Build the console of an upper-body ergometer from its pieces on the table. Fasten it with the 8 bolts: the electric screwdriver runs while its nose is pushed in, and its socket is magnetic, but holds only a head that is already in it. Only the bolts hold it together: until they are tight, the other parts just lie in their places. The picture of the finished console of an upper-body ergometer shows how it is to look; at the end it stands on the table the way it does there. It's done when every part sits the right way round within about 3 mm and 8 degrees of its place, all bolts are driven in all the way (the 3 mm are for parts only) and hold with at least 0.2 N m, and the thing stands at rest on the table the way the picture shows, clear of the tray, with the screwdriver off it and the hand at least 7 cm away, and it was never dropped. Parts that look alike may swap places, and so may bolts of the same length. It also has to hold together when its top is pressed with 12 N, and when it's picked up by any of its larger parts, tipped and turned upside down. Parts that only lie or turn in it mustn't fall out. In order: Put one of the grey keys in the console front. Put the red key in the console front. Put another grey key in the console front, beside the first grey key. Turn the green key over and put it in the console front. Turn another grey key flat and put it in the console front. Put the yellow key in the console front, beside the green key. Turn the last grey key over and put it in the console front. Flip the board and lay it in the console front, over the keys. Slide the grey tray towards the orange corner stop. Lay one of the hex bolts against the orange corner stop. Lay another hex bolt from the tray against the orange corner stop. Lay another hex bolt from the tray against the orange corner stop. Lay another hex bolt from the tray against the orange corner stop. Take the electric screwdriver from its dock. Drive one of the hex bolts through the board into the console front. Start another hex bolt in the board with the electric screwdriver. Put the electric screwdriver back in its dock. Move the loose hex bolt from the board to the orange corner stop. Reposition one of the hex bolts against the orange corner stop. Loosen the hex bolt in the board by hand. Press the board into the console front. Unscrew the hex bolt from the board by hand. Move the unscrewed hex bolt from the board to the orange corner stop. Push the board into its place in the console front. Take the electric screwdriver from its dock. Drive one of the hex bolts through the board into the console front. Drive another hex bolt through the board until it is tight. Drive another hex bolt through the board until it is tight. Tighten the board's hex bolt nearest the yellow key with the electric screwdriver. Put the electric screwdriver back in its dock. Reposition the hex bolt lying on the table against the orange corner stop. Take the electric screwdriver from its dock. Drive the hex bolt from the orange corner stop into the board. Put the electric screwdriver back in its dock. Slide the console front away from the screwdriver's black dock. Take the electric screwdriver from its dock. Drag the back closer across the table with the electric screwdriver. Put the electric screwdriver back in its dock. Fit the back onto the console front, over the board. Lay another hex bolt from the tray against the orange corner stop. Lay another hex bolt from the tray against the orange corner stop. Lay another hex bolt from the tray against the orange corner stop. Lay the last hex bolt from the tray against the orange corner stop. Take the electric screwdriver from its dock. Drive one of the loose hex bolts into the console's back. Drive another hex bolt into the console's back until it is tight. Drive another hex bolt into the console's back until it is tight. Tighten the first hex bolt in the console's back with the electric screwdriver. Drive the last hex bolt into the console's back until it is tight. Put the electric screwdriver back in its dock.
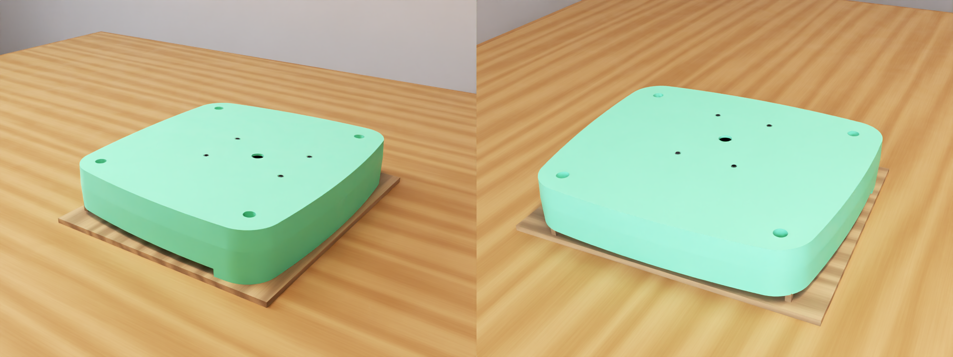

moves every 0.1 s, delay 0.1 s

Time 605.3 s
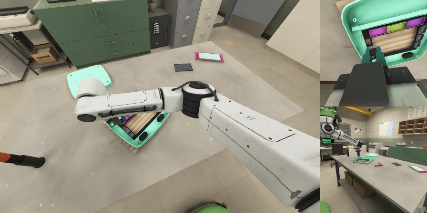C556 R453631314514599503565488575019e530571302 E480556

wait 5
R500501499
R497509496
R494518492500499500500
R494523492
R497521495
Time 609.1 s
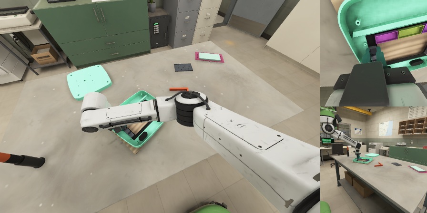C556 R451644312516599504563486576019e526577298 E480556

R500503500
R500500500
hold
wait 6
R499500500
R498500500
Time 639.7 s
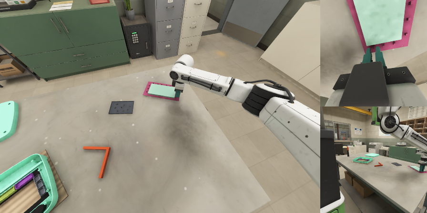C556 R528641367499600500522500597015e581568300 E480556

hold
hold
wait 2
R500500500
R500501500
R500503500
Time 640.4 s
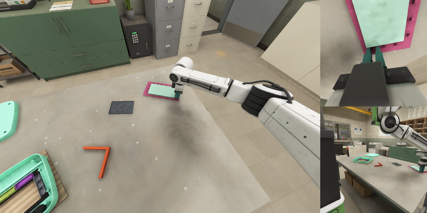C556 R528644366499600500522500597015e581569300 E480556

R500504500
R500505500
R499504500
R499504499
R500499500
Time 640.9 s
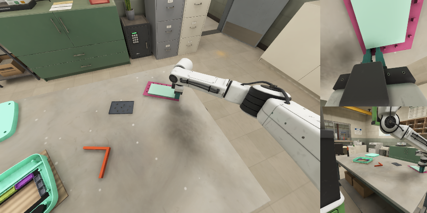C556 R528645367500600500522500597015e580570300 E480556

hold
hold
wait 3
R500500499500500500485
hold
hold
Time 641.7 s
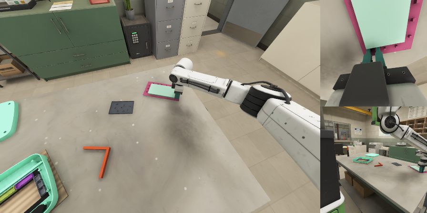C556 R528645366499600500522500597011e580570300 E480556

hold
hold
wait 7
R501500498
R504500490
R507500481
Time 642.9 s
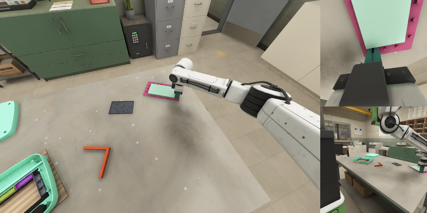C556 R528645366499600500522500597005e580570300 E480556

R509500477
R509500475
R509500475
R509500474e520505486
R509500475
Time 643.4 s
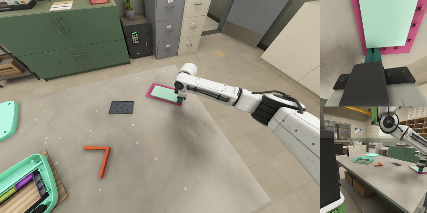C556 R532645354499600500523500597005e592574291 E480556

R509500475
R509500476
R509500476
R509500476
R509500476e516503485
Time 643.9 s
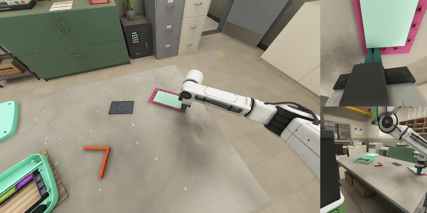C556 R537645341499600500523500597005e601578283 E480556

R509500475
R509500475
R509500474
R509500475
R509500475
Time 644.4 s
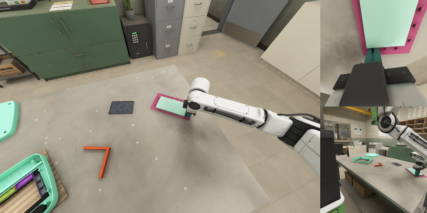C556 R541645329499600500523500597005e608580275 E480556

R509500476
R508501478
R507501484
R504501491
hold
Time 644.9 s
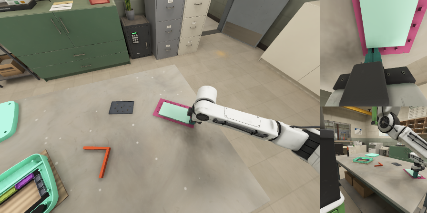C556 R545645318499600500523500597005e614581266 E480556

R500501499
hold
hold
R500501499500499500514
R500501499500499500509
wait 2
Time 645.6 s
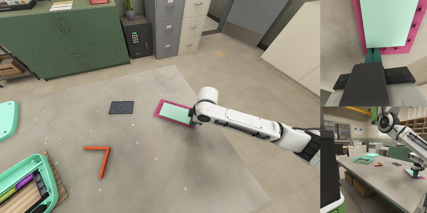C556 R545645317499600500523500597005e614581266 E480556

hold
hold
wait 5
R500500500500500500520
R500493500
R499484501
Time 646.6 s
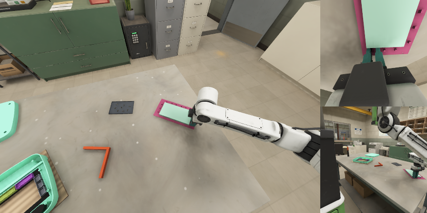C556 R546645317499600500522500598014e614581266 E480556

R500476501
R500473500
R500476500e504489508
R499481500
R500489500
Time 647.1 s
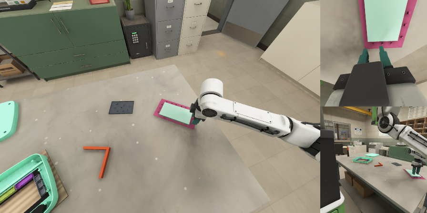C556 R545633317499600500522500598034e616577268 E480556

hold
hold
hold
hold
hold
hold
R500500500
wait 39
R499498502500498500515
R496492507500491500500
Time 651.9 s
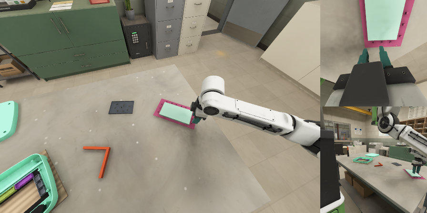C556 R545631317499600500522500598034e617575269 E480556

R493486514499483500500
R491481521499475500500
R489480525499470501500
R487485526499468501500
R486493526500467501500
